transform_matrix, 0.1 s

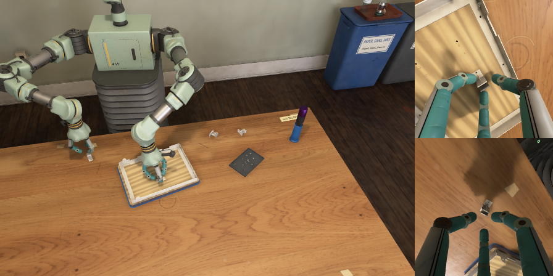R 460 -172 77, 0 0 -100, -41 91 0, 32, tips 0 -24 147, 21 12 147, -21 12 146. L 608 158 44, 21 17 -96, 90 36 26, 34, tips 0 25 147, 21 -12 147, -22 -12 147. Base. Camera 1437 295 1165, -68 6 -73, 7 100 2
right matrix: -0.912 -0.411 -0.001 0.460 -0.411 0.912 0.000 -0.172 0.001 0.001 -1.000 0.077; gripper: 0.032; thumb: 0.000 -0.024 0.147; index: 0.021 0.012 0.147; middle: -0.021 0.012 0.146
left matrix: -0.389 0.897 0.211 0.608 0.918 0.357 0.174 0.158 0.081 0.261 -0.962 0.044; gripper: 0.034; thumb: 0.000 0.025 0.147; index: 0.021 -0.012 0.147; middle: -0.022 -0.012 0.147
base: 0.000 0.000 0.000

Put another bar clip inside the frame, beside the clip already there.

right matrix: -0.912 -0.411 -0.002 0.460 -0.411 0.912 0.000 -0.172 0.002 0.001 -1.000 0.077; thumb: 0.000 -0.023 0.147
left matrix: -0.389 0.897 0.211 0.608 0.918 0.358 0.174 0.159 0.080 0.261 -0.962 0.062
